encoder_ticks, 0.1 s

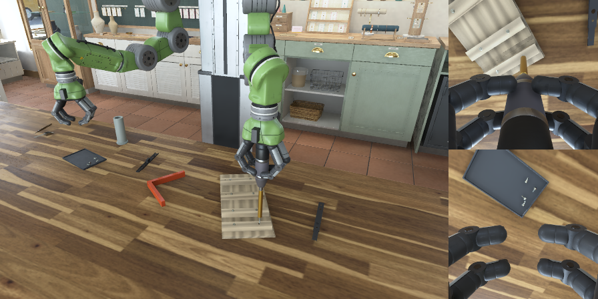R joints 14 -14 77 48 57 -144 -73, 492 -301 171, 0 0 -100, -42 91 0, 26, tips 18 -21 130, 18 21 131, -18 21 131, -18 -21 130. L joints 22 12 56 42 53 -139 -64, 553 390 176, 2 1 -100, 9 100 1, 11, tips 19 14 129, 18 -13 130, -18 -11 130, -18 13 131. Torso joints 730. Base. Camera 1195 603 589, -80 -39 -46, -43 90 -1
2211,1887,2925,2592,2696,414,1222,26,18,-21,130,18,21,131,-18,21,131,-18,-21,130,2300,2182,2681,2529,2653,466,1321,11,19,14,129,18,-13,130,-18,-11,130,-18,13,131,730,0,0,2048

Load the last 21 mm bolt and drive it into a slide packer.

2211,1886,2925,2593,2696,414,1222,26,18,-21,130,18,21,131,-18,21,131,-18,-21,131,2300,2181,2696,2522,2663,452,1331,0,18,10,127,21,-5,125,-15,-6,127,-15,5,126,731,0,0,2048
